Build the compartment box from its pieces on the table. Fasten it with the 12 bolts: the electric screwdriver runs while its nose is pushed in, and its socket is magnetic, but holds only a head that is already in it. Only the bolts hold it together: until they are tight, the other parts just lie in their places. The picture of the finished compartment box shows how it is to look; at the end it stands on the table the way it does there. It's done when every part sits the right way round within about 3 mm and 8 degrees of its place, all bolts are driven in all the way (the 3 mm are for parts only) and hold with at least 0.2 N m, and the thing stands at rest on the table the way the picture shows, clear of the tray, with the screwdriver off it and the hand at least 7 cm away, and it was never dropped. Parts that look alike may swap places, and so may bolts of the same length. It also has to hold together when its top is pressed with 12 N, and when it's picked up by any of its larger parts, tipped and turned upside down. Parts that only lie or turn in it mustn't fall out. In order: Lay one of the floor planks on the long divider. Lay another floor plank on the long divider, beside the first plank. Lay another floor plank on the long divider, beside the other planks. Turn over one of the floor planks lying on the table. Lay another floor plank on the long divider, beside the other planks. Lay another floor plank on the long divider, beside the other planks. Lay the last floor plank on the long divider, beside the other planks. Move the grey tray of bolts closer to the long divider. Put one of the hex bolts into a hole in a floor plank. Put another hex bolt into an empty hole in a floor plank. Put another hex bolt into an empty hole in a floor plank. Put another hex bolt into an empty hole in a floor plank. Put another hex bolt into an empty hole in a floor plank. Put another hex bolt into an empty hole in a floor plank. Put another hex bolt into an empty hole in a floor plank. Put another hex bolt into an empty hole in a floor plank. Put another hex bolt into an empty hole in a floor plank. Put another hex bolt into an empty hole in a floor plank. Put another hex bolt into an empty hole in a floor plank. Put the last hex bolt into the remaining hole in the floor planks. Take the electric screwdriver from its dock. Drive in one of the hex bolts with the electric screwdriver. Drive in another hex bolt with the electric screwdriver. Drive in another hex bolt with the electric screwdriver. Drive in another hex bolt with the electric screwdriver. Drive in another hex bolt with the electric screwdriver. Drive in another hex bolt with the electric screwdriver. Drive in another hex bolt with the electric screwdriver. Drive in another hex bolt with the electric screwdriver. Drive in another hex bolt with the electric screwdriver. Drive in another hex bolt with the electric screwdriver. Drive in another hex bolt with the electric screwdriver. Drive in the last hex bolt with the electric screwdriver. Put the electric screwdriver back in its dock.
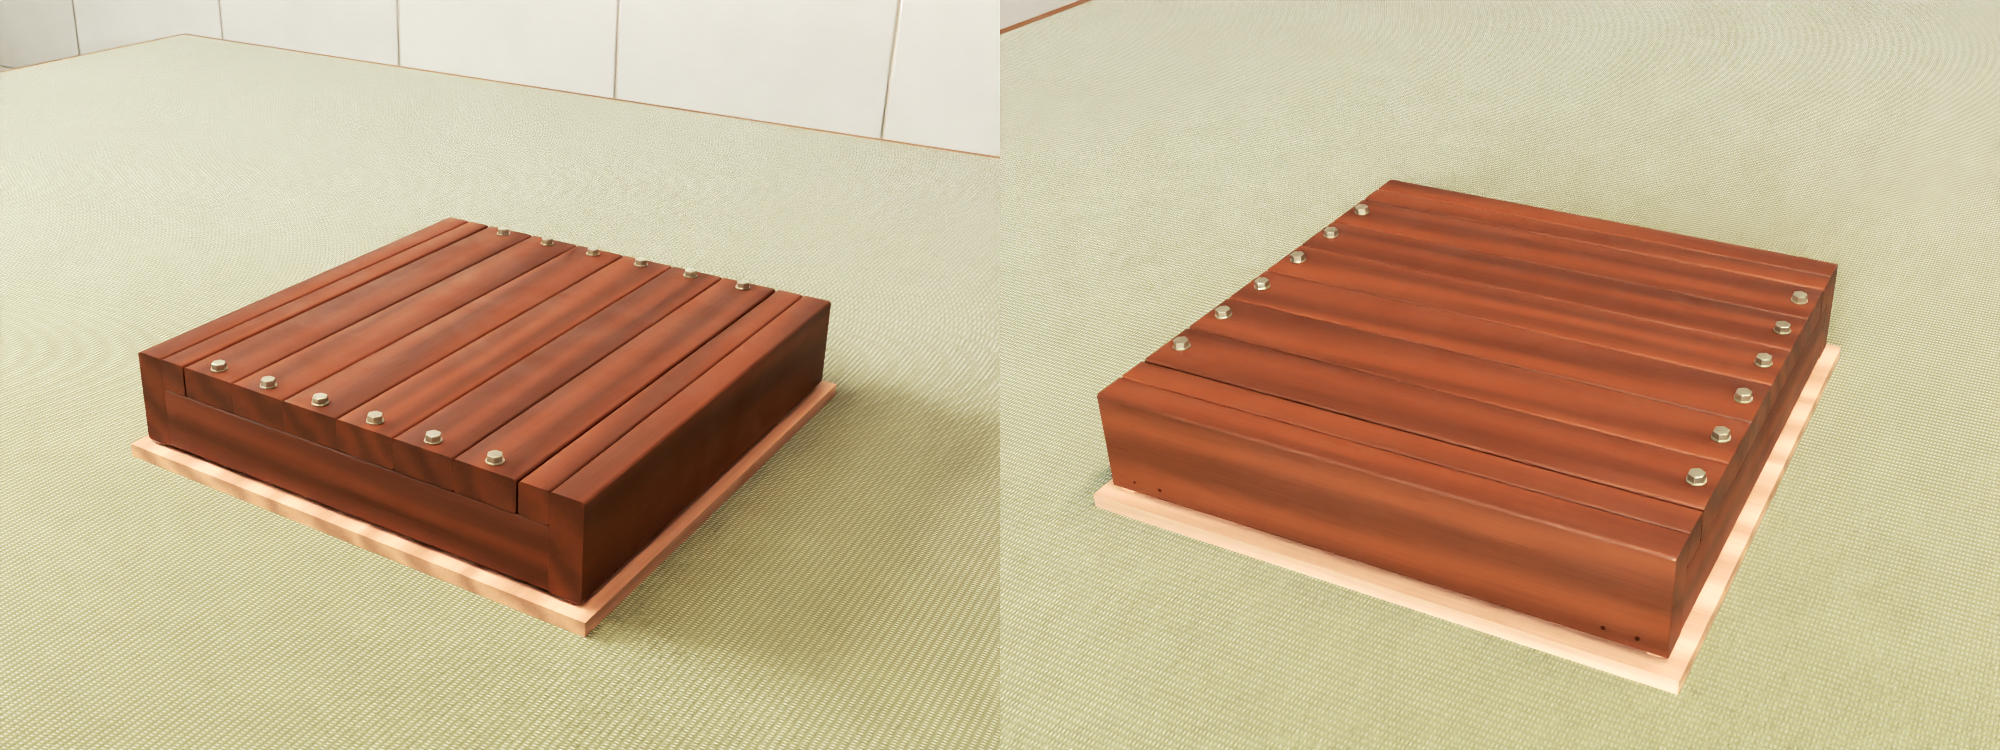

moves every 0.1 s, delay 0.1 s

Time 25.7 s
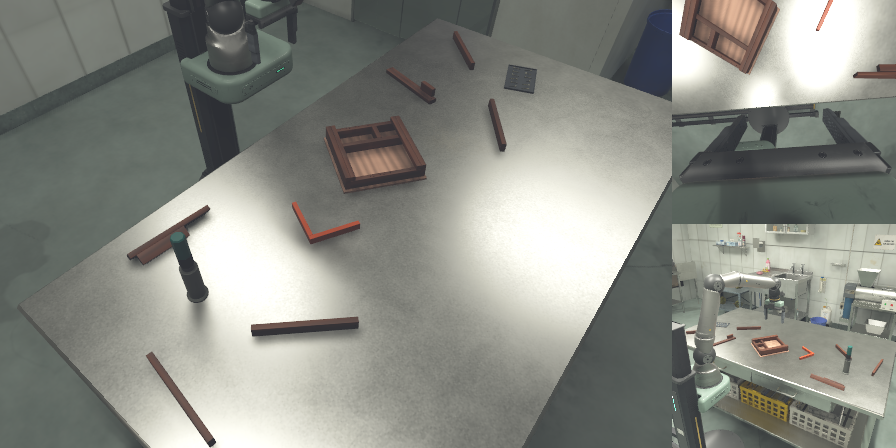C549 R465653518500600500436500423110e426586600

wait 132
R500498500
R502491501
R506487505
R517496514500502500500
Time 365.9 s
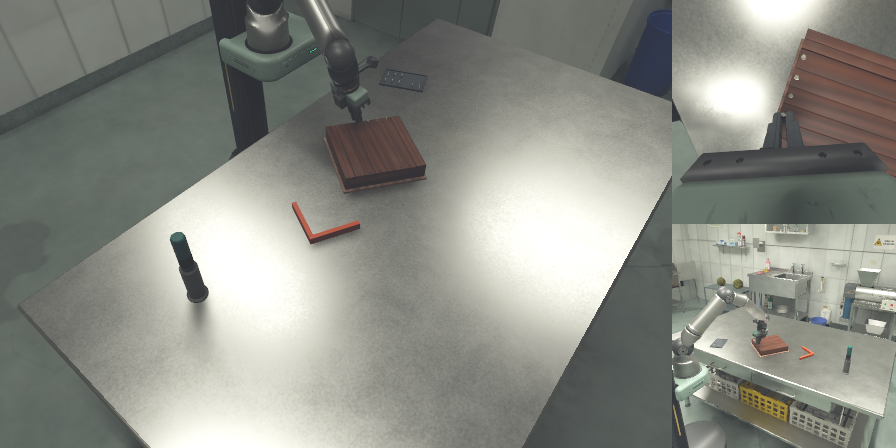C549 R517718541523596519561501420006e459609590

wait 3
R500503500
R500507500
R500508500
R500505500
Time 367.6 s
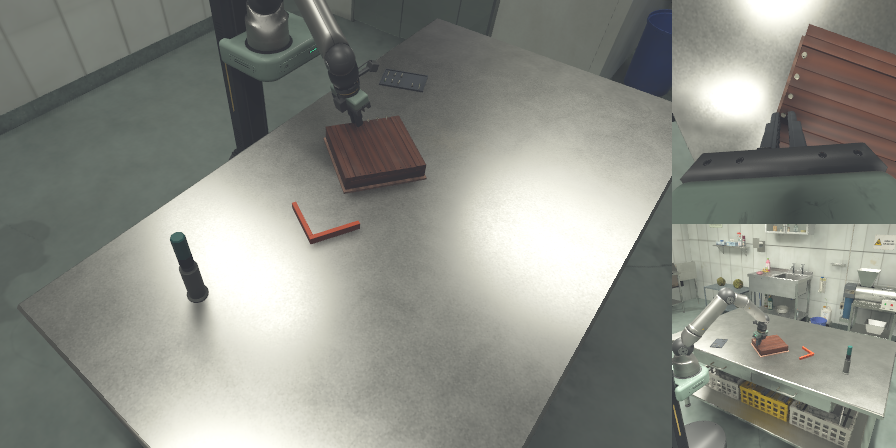C549 R517721541523596519561501420011e460611588

hold
hold
hold
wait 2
R501494501501502500500
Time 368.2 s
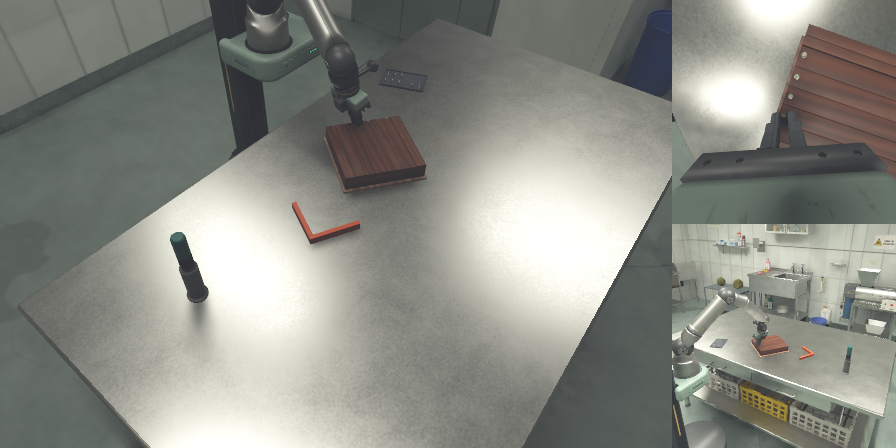C549 R517721541523596519561501420011e460611588

R503487504503504501500
R509488512508512503500
R517494521513522506500
R521499526516528508500
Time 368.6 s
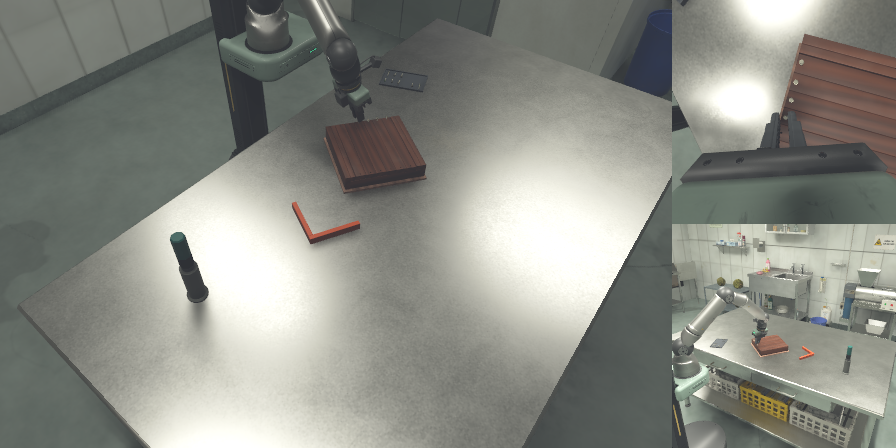C549 R520717545523594524549510413011e462609591

R522500528518530510500
R522500528519530511500
R523500529519530512500
R523501528519529514500
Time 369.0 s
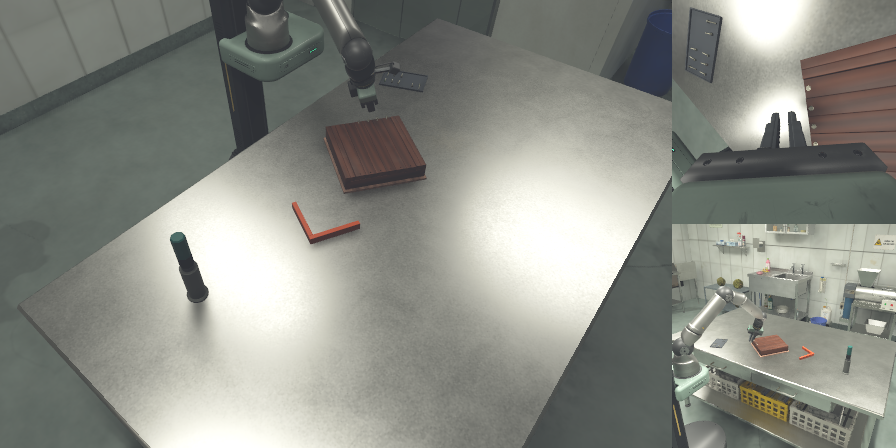C549 R529716555522590536509535407011e469611591

R523502528519528515500
R522502528518528516500
R521503528518527517500
R521505527518526518500
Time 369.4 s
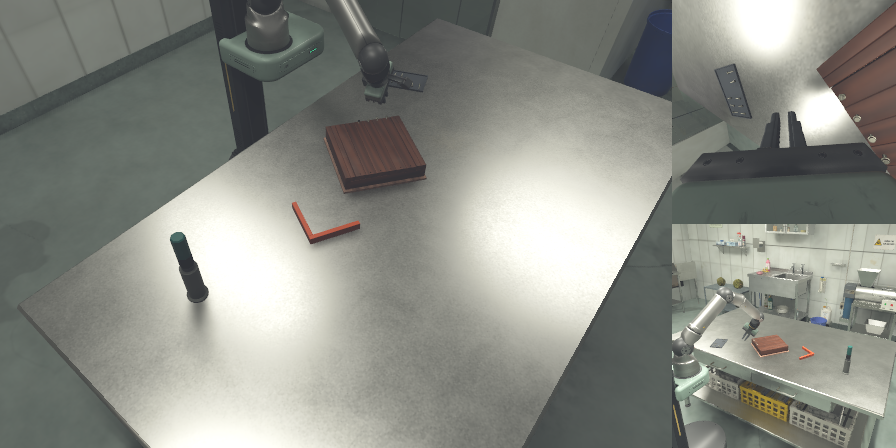C549 R538717568522583551460555427011e477614592

R521506527518525520500
R521507527518524521500
R521509526518524522500
R521510525518523523500
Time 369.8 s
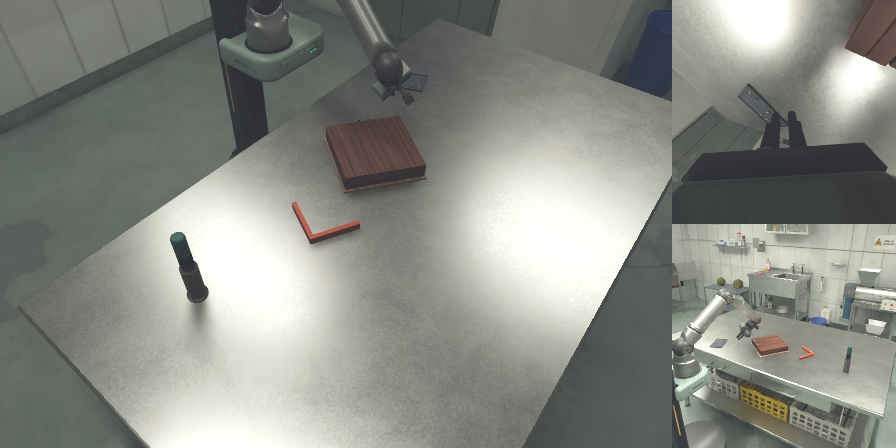C549 R548720580520574564422552465011e486619592

R521510525518522523500
R520511524517520523500
R518510523516518523500
R515509519513514519500
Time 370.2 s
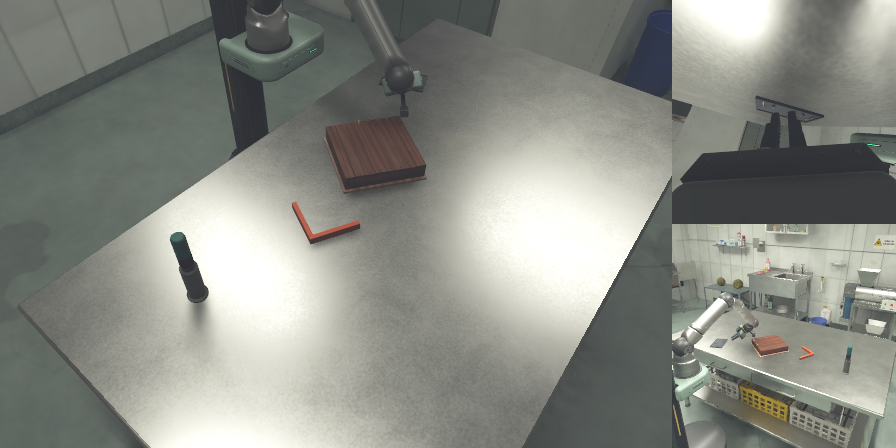C549 R557724591520562576403524506011e496628592

R511506513509510514500
R506503507505505508500
hold
hold
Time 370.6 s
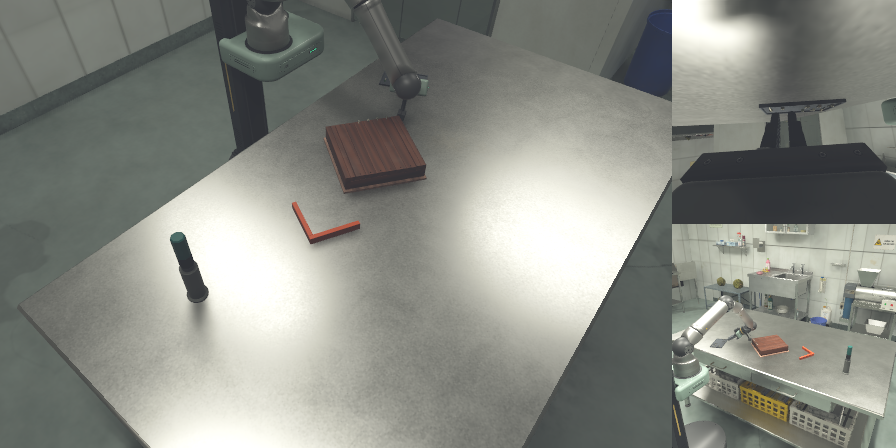C549 R562727597519555581403499523011e501633592

hold
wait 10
R500500500500501500500
hold
hold
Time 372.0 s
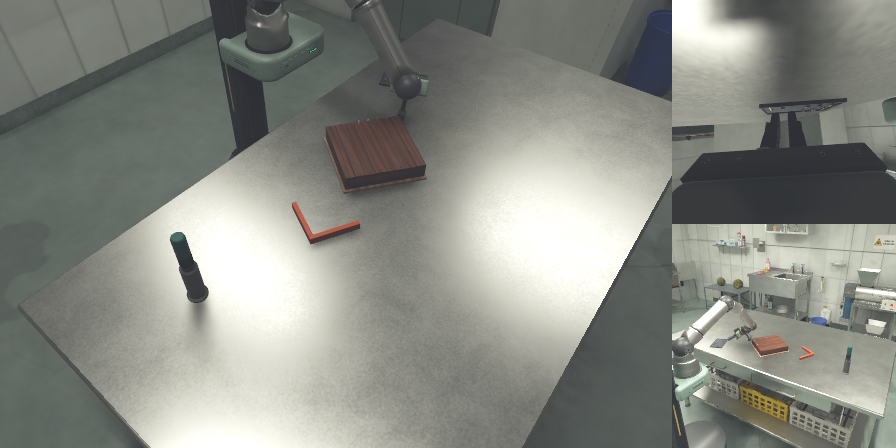C549 R562727597520555581403499524011e501633592

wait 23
R501500503501500500500
R504502513507499498500
R506504522512499497500
R506506521511499498500
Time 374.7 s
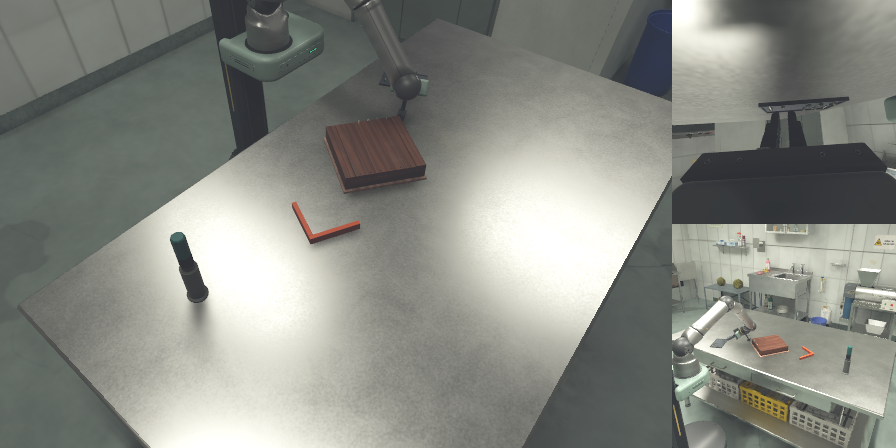C549 R563728601520549585403499523011e502636591

R504506516507499498500
R503508509504500499500
R501508504
R500505502
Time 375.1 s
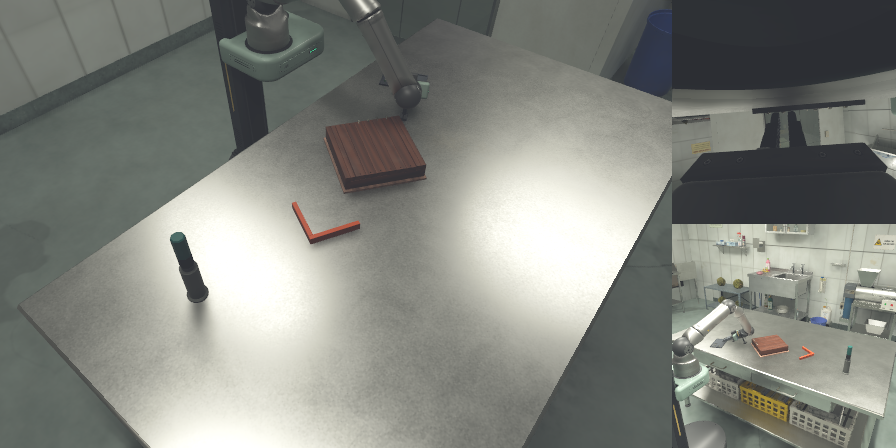C549 R565730607520540589403499522011e503640589

hold
hold
hold
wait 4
R500502500499500500496
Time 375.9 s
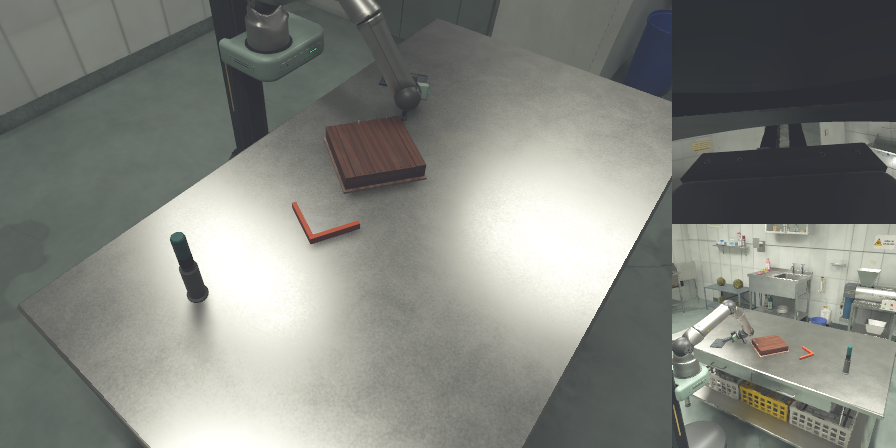C549 R565731607520539590403499522011e503641589

hold
hold
hold
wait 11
R498496496498500501500
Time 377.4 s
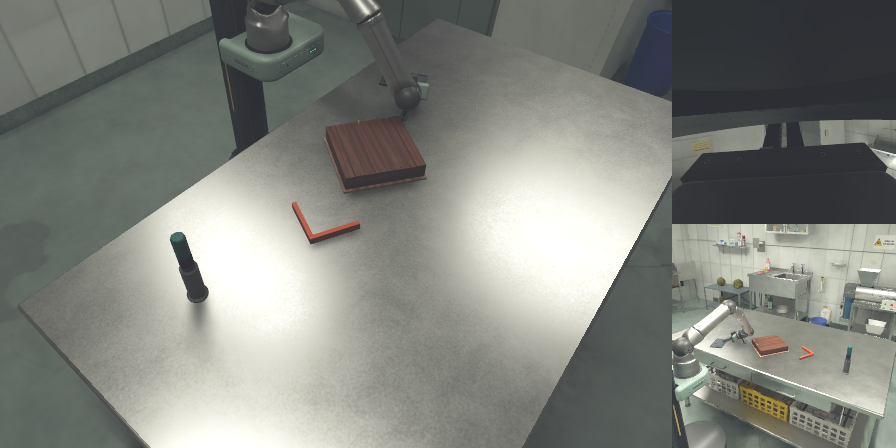C549 R565731607520539590403500522007e503641589

R496487491496500502500
R491481477492500502500
R485482462486500503500
R481483454483500504500
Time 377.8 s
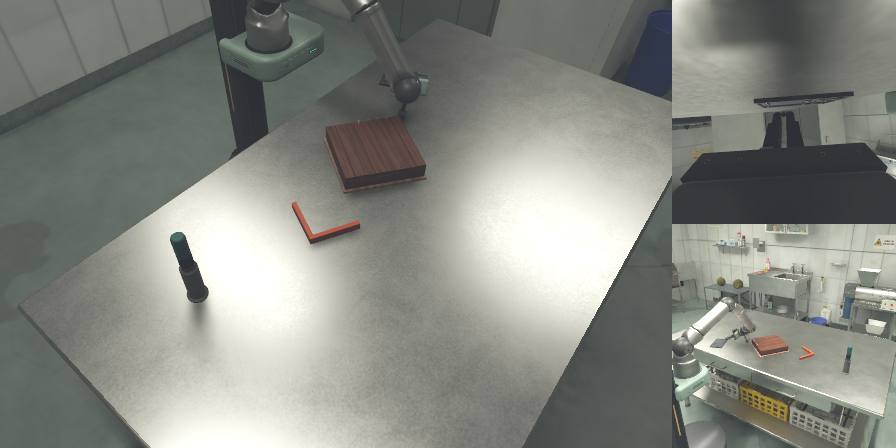C549 R561725597519551584403499523007e500633591

R480483453482499504500
R479483452482499505500
R479483452482500505500
R480485451481500504500
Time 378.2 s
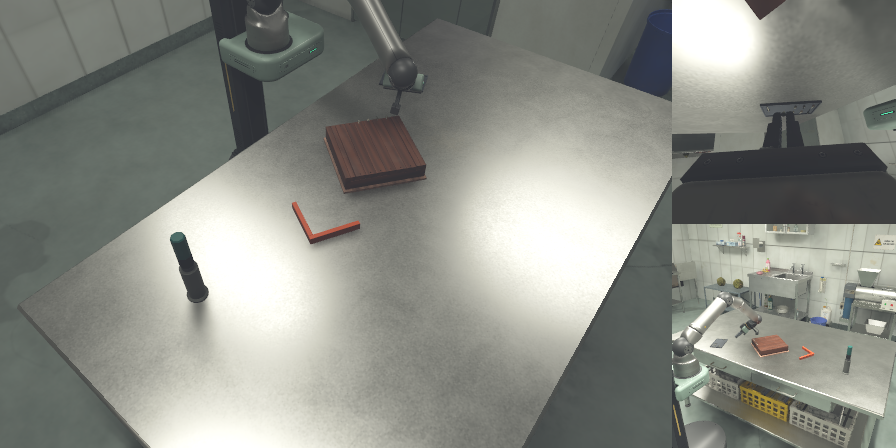C549 R553718579515571569403499522007e496626594

R480488450481499504500
R480490449482499505500
R479493448482500505500
R478496447481500505500
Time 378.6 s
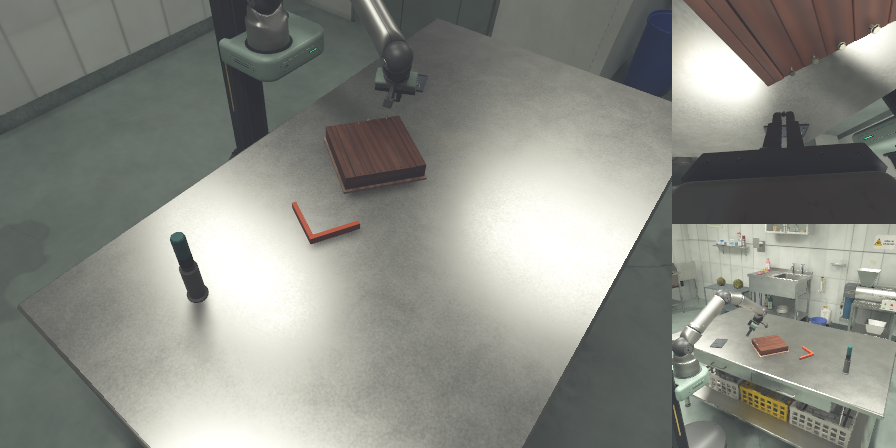C549 R544713556509588547402498522007e493621596

R478499446481500504500
R479502446482500504500
R478502446482499505500
R479502446481499505500
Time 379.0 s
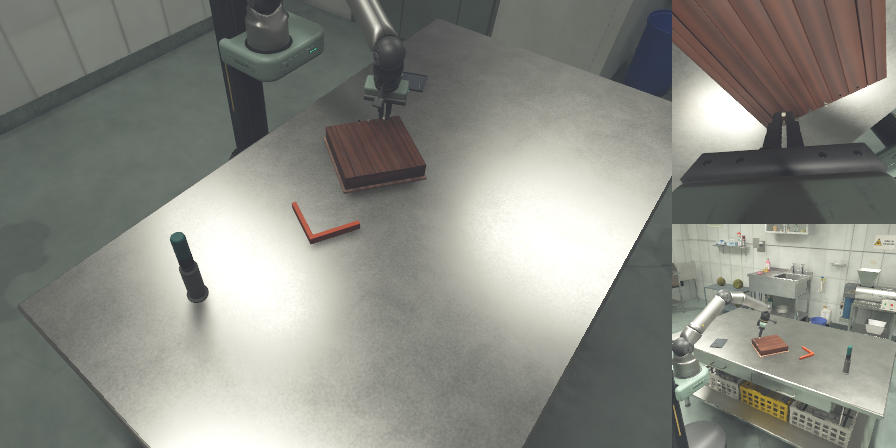C549 R532712529502598518403498522007e492622594

R479501446481500504500
R479501446481500504500
R479500446481500504500
R480501448482500504500
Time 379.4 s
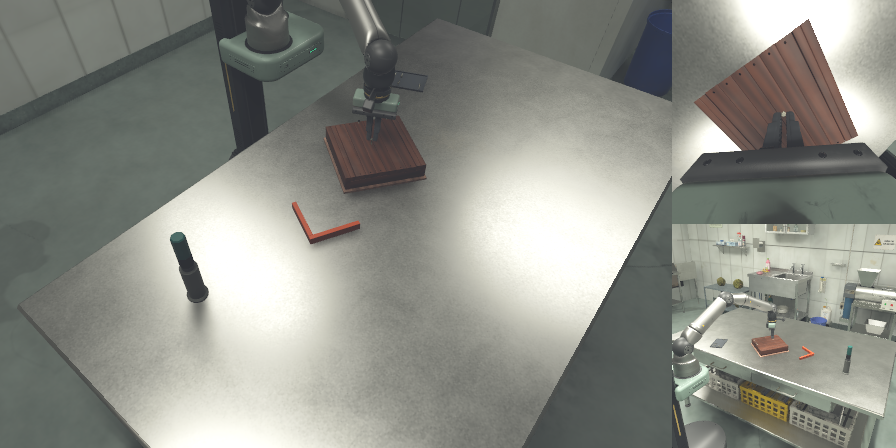C549 R524712509496600493403498523007e492624592

R480501449483499504500
R486507463487499504500
R493514481493500502500
R498513494
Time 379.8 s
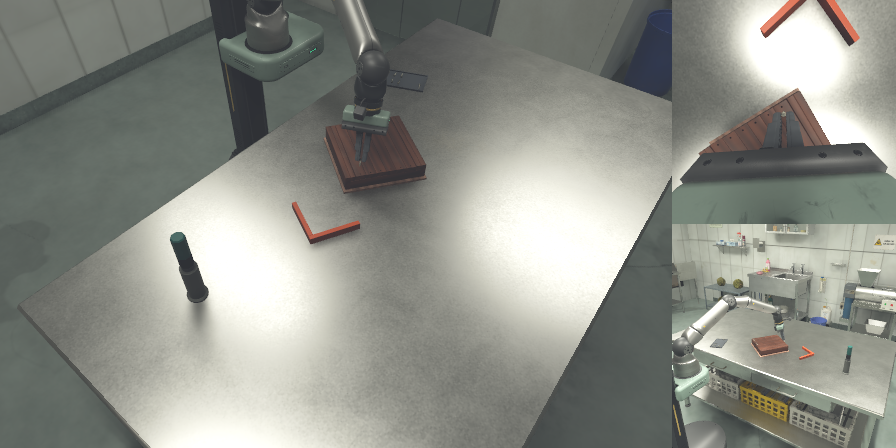C549 R517714490491595472403497522007e493631587

R499506498499500500500
hold
hold
hold
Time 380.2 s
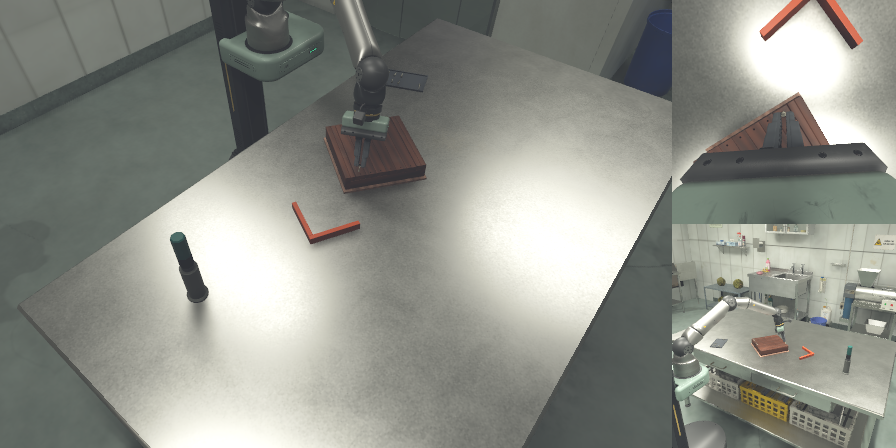C549 R516716489491595471403497522007e493631587

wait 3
R501502501
R503504501
R503505500
R501504499
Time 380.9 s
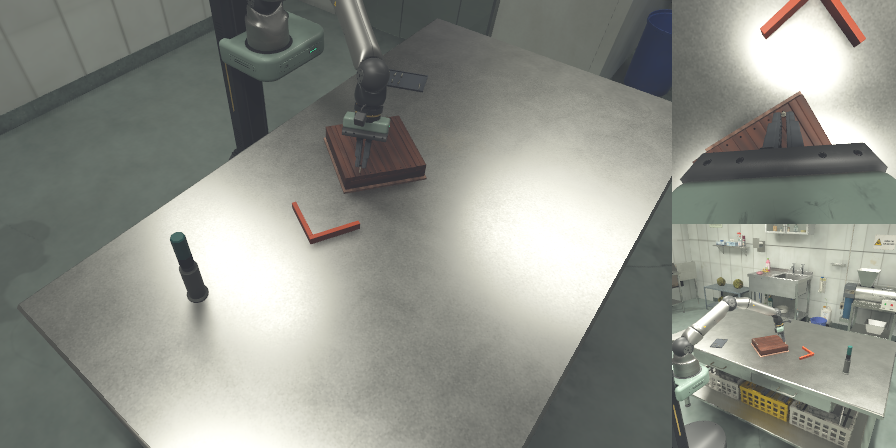C549 R517717489491595471403497522007e494632587

R500503499
R500502500
hold
hold
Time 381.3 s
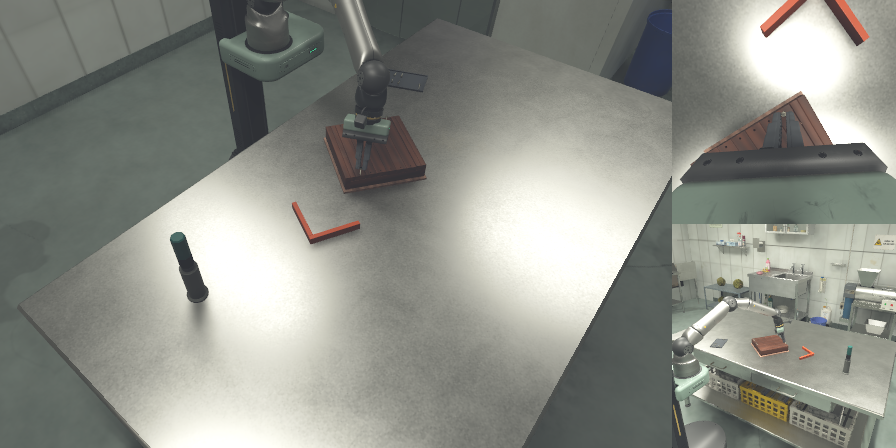C549 R517718489491595471403497522007e494632587

R500500500
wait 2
R500501500
R500505500
R500507500
R500505500
R500503500
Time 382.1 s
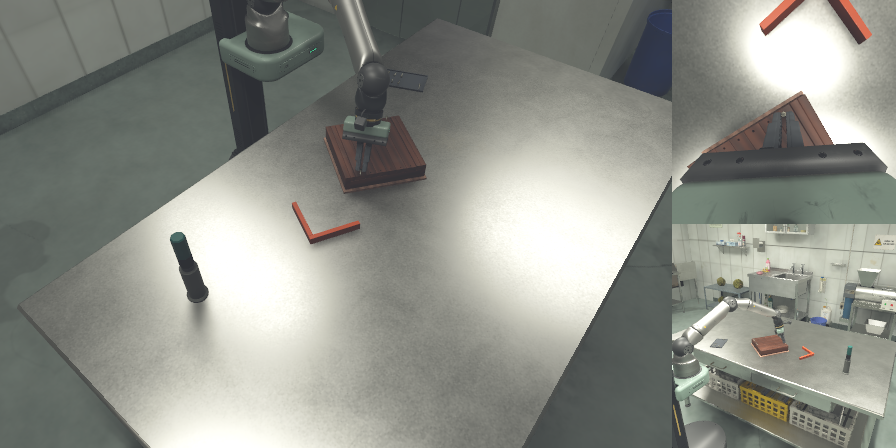C549 R517720489491595471403497522007e494633586

hold
R500500500500500500505
hold
R500500500
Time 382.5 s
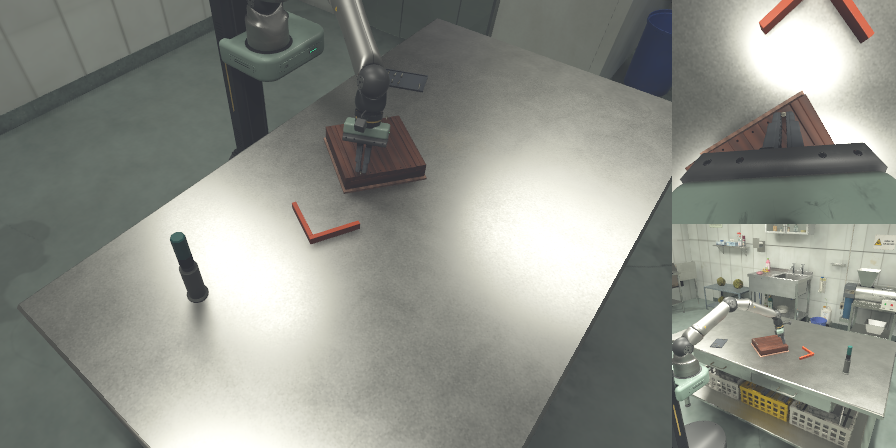C549 R517720489491595471403497522012e494633586

hold
hold
hold
hold
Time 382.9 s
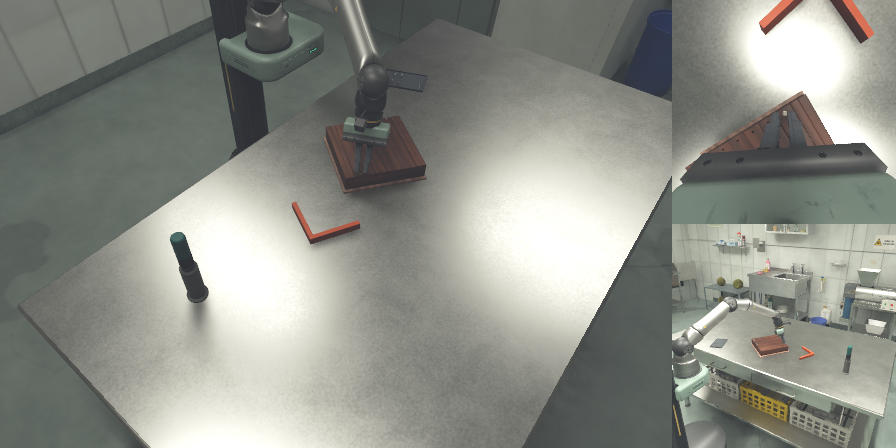C549 R517720489491595471403497522012e494633586

hold
hold
hold
hold
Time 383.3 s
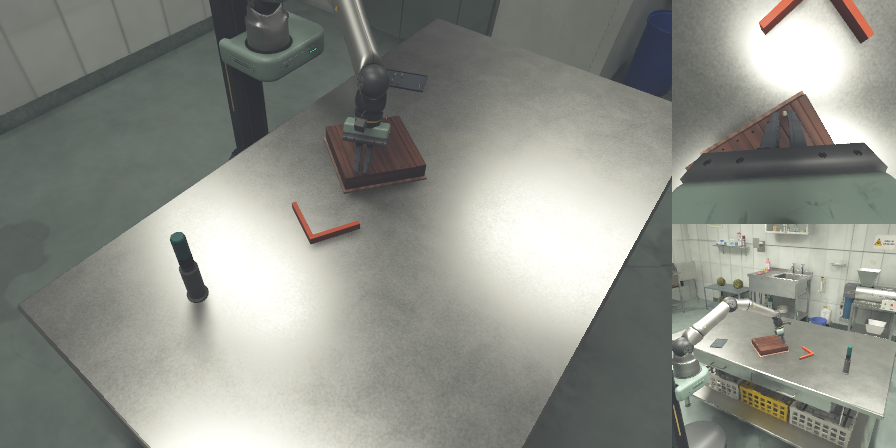C549 R517720489491595471403497522012e494633586

R500497502
R502489506502500499500
R504483515505500499500e500489508
R508485533510500498500
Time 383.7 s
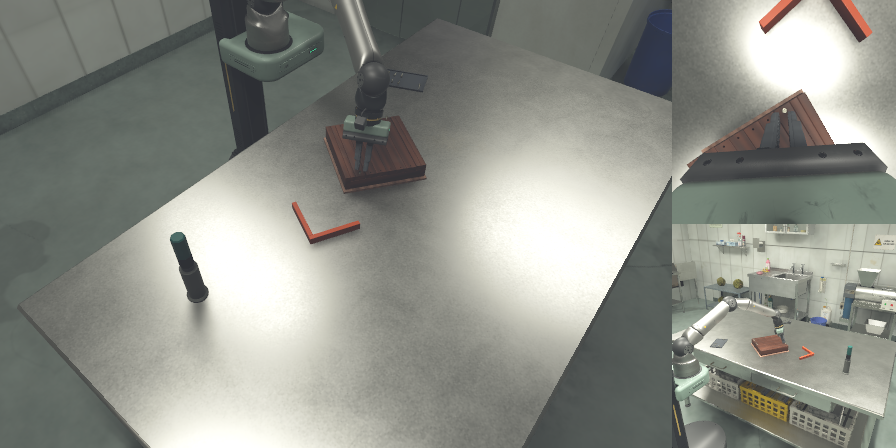C549 R518718491491596472403498522012e494632587

R512490549514500496500
R513490555517501495500
R514491556518501496500
R515493556518501496500
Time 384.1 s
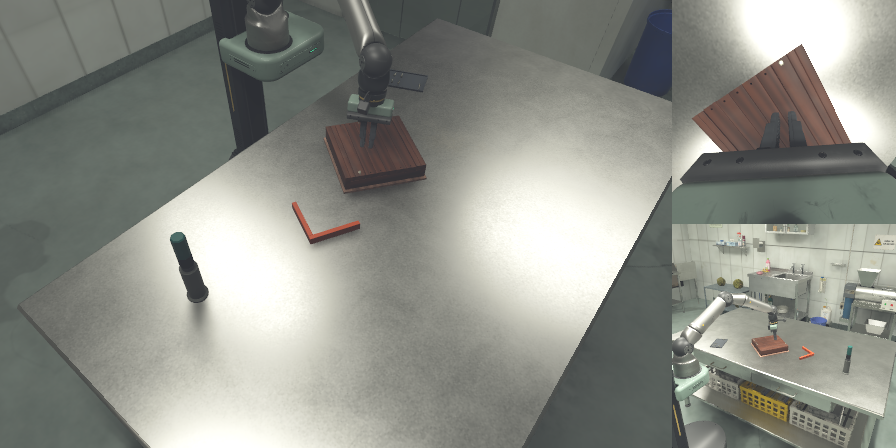C549 R522713509496599490403499523012e492623593

R515495556518500495500
R514496556518500495500
R514497557518501496500
R514498557518501496500
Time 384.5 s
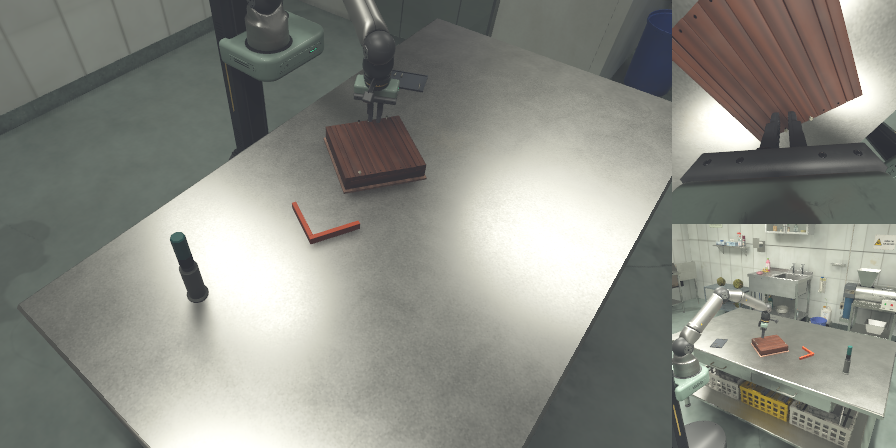C549 R528710534503599516403499523012e490616598

R514500556518500496500
R514503556518500496500
R515506557518500495500
R514510556519501495500
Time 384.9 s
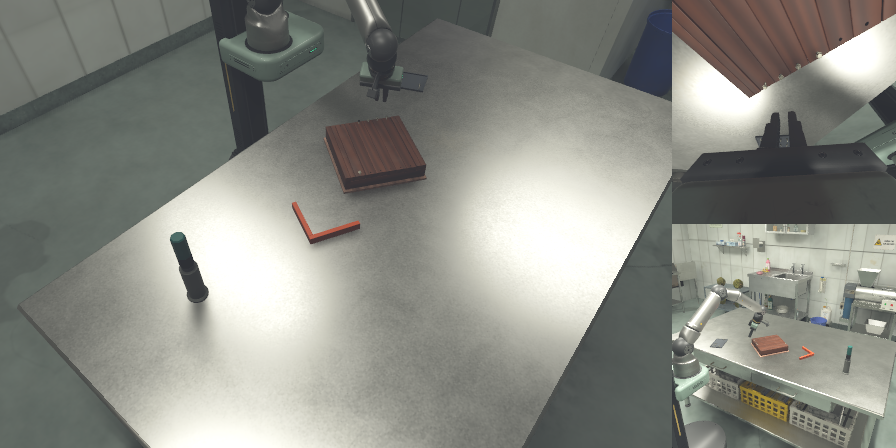C549 R535710558509591541403499523012e488613601

R513514553519501496500
R512518551518500496500
R512522549517500495500
R512523546517501495500
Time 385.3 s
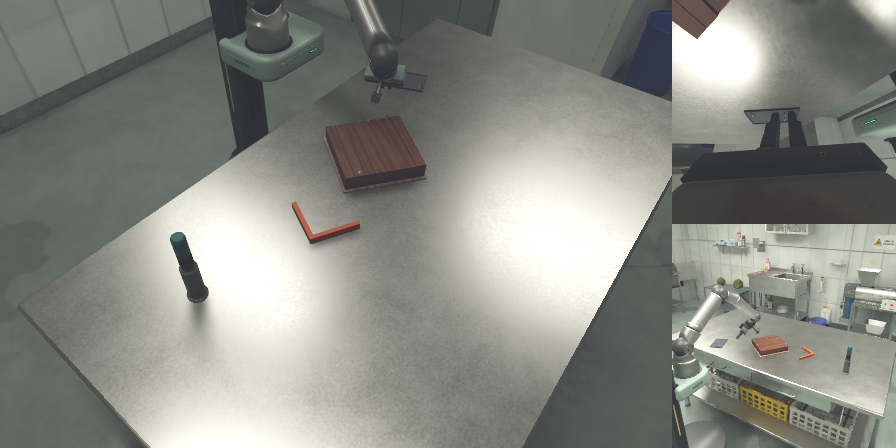C549 R541716582515575564403499524012e489614600

R510522542516501496500
R507517533512500497500
R505511522508500498500
R503505510504500499500
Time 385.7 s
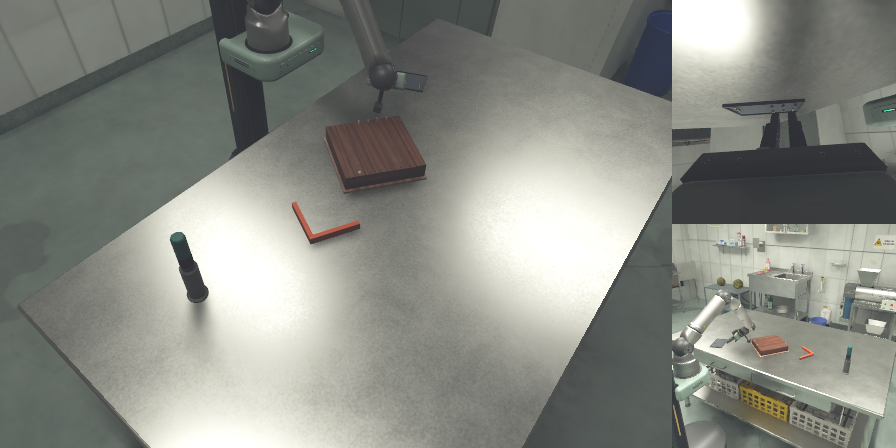C549 R545725600519558579403499524012e493622595

hold
R500500500
hold
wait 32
R501501504503500500500
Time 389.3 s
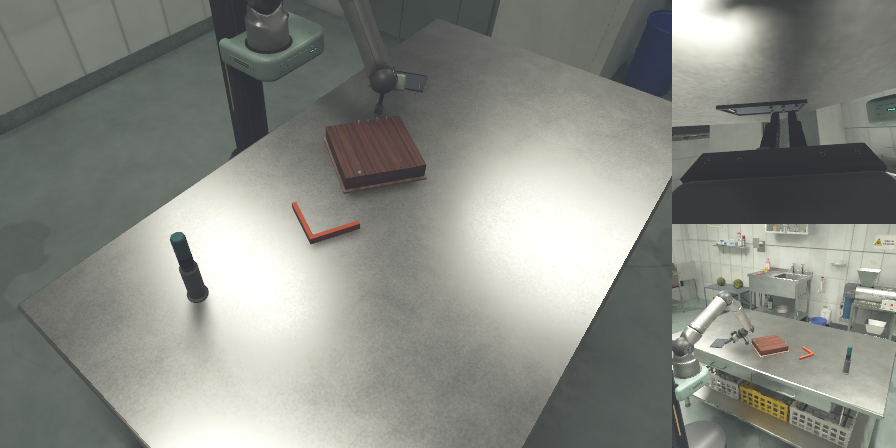C549 R546727603520555581403499524012e494623594

R504503515509498498500
R506505522512497497500
R506506519510498498500
R504506512507499498500
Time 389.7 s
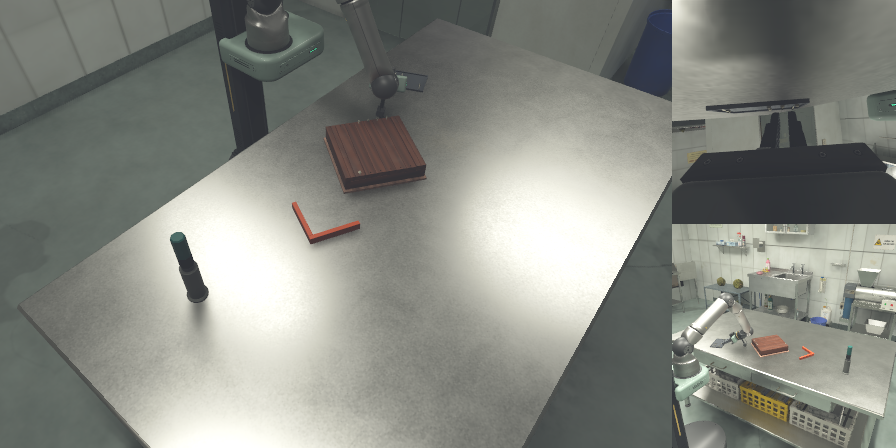C549 R547728610519544588402499521012e496630591

R502508507
R501508504
hold
hold
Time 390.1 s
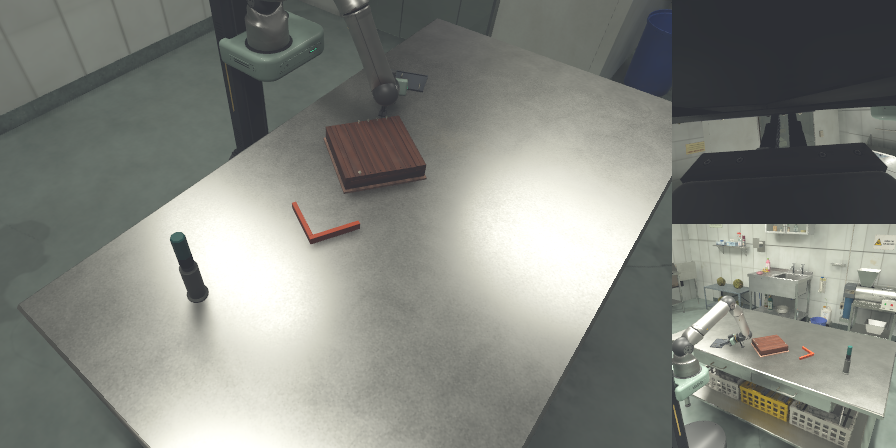C549 R548731612519540590402499521012e497633589

hold
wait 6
R500501500500500500495
hold
hold
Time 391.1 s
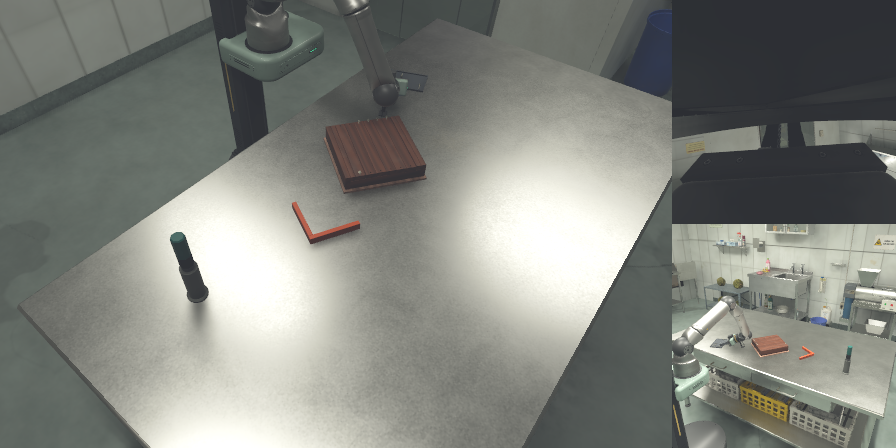C549 R548731613519539590402500521007e497633589

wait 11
R499500499499500501500
R499493495497500501500
R498486488495500501500
R495484473490500502500
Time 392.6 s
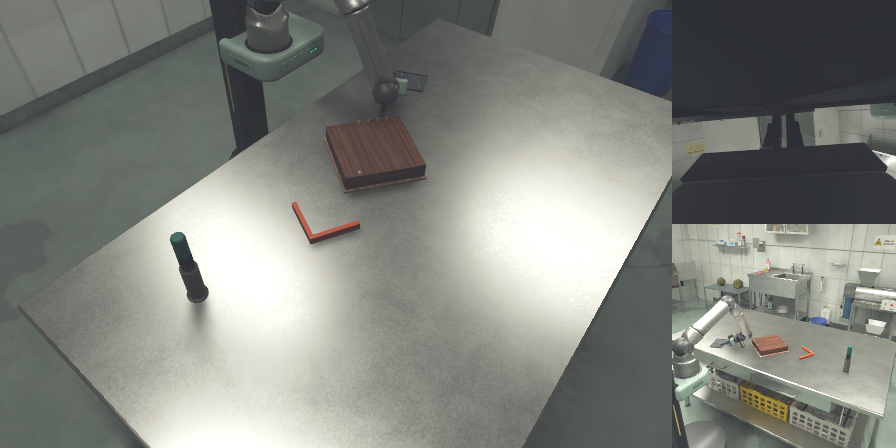C549 R548729611519542589402499521007e496629591

R492486458485500503500
R490487451482500504500
R490488449482500504500
R490488449482500504500
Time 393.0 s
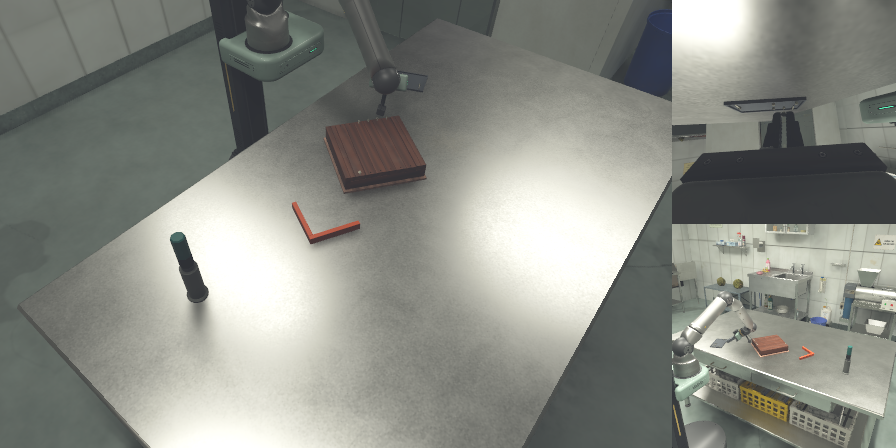C549 R545724595517559579402499521007e493623594

R489489448482500504500
R490489447481500504500
R490491447481500504500
R489493447481500504500
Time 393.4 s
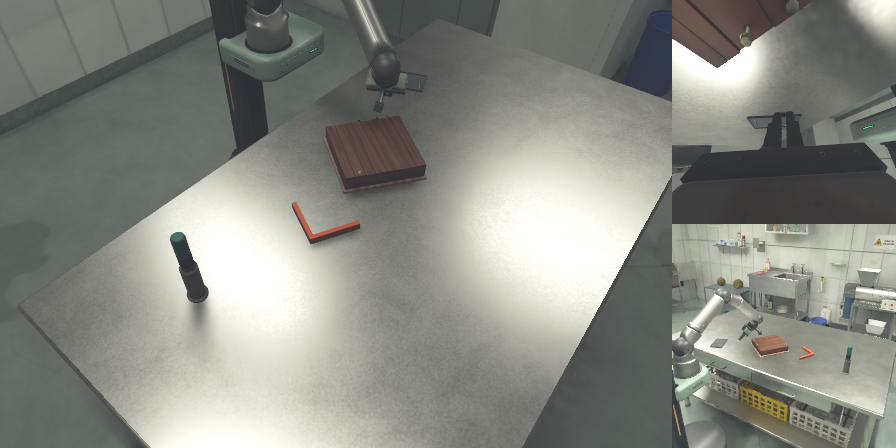C549 R540718572513579560402499521007e491618596

R489495446482499504500
R490496446482499504500
R491498446481500504500
R490498446481500503500
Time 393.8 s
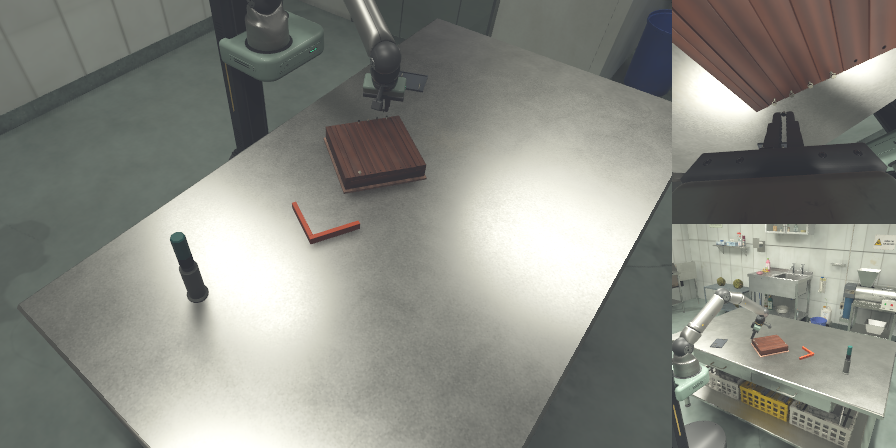C549 R535715545506594532402499521007e491619596

R489498445481500503500
R488497445481500504500
R489497445481500504500
R490497445482500504500
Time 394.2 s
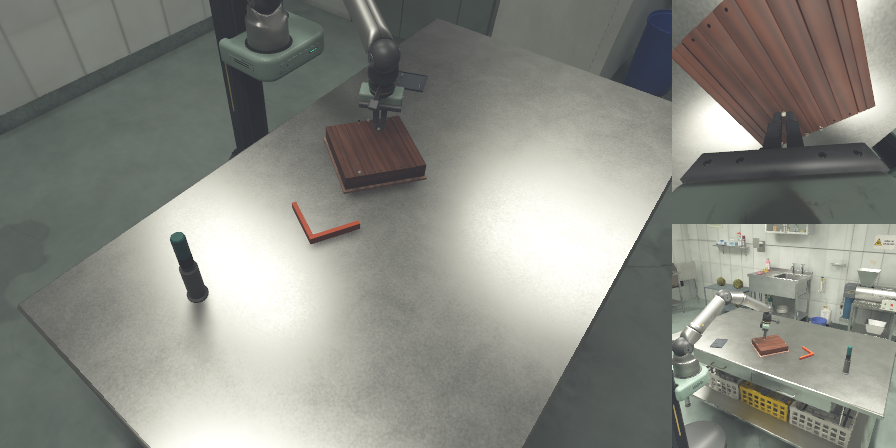C549 R530713521501600504402500521007e492623593

R489497445482500504500
R490498447482500504500
R491499452483500503500
R494507469489500502500
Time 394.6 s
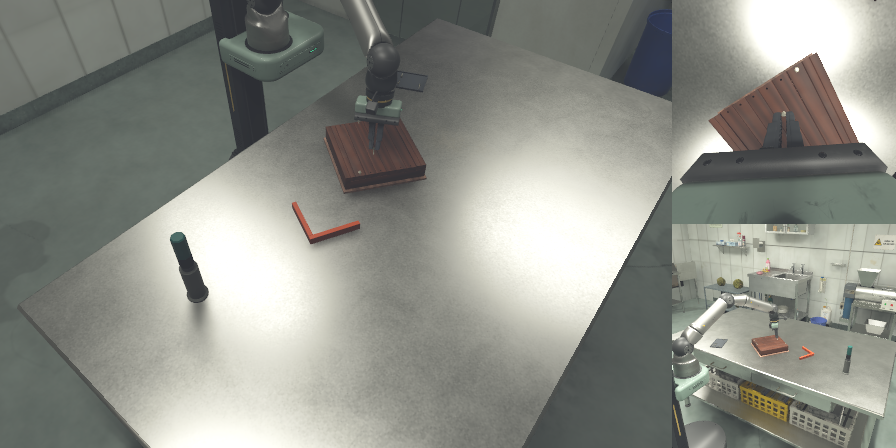C549 R526712500496598481402500521007e494628590

R497514486495500501500
R500511495
R500504499499500500500
hold
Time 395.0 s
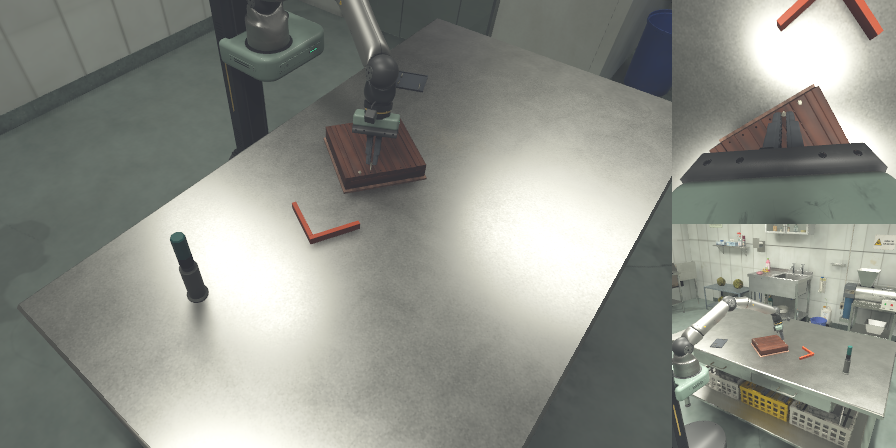C549 R524715491494596471402500521007e495632588

hold
hold
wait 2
R500501500
R500503500
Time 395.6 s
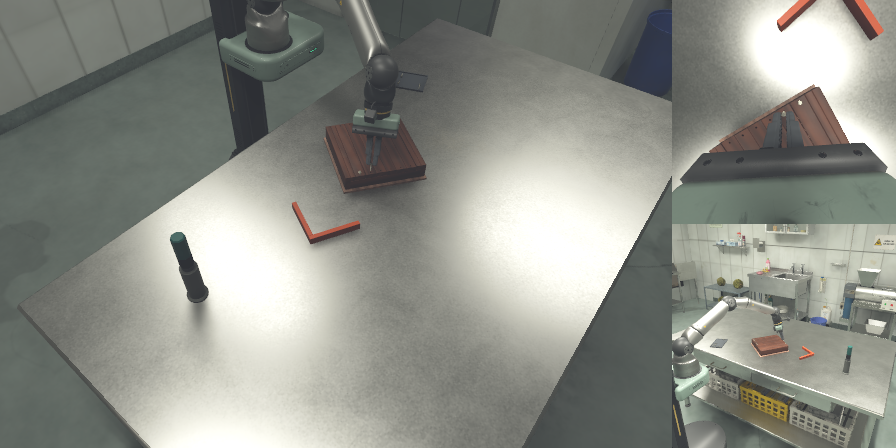C549 R524715491494595471402500521007e495632588

R500504500
R500505500
R500504500
R500503500
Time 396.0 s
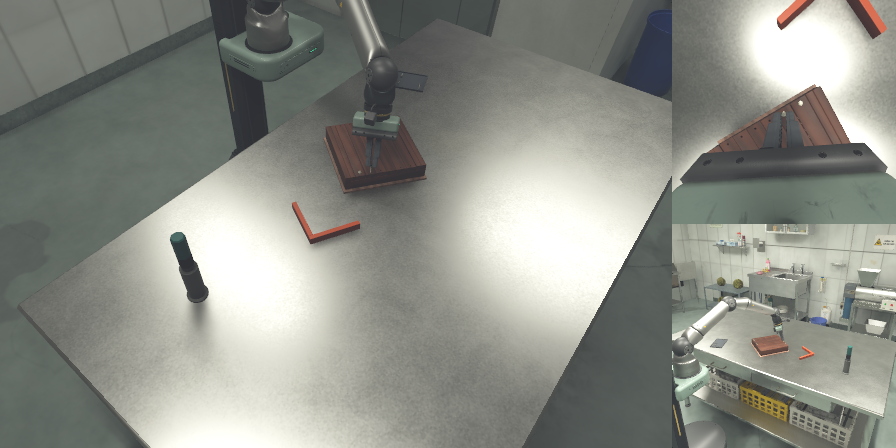C549 R524717491494595471402500521007e496633588

hold
R500501500
hold
hold
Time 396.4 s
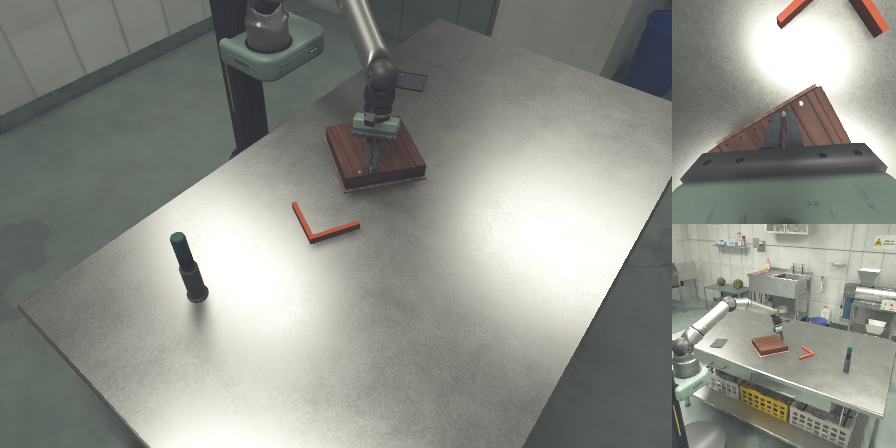C549 R524718491494595471402500521007e496633588

hold
hold
R500502500
R500506500
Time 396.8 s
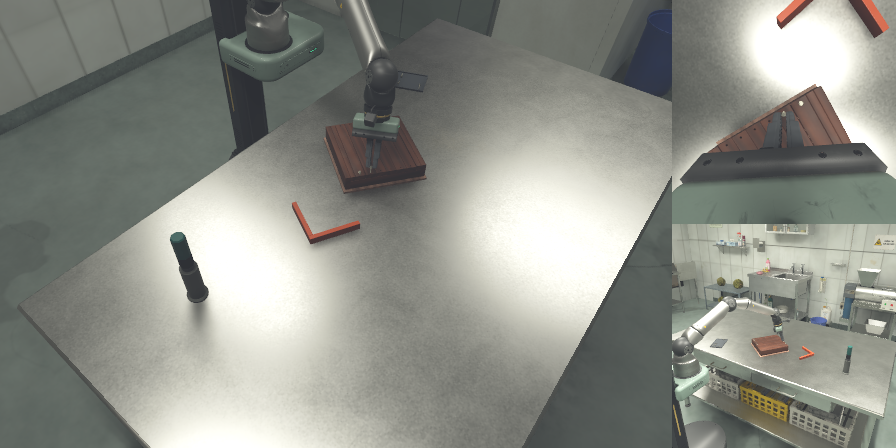C549 R524718491494595471402500521007e496633588

R500508500
R500505500
R500502500
R500501500500500500505
